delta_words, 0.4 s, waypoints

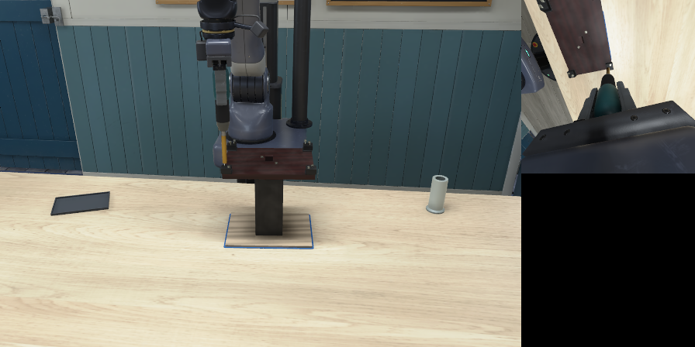R -83 286 974, 1 100 -1, 6 -1 -100, 34. Base. Camera 649, 0 43 90, 100 1 0

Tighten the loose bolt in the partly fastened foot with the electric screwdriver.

R down 4 away 1 tipaway 0 close 34 B500500500
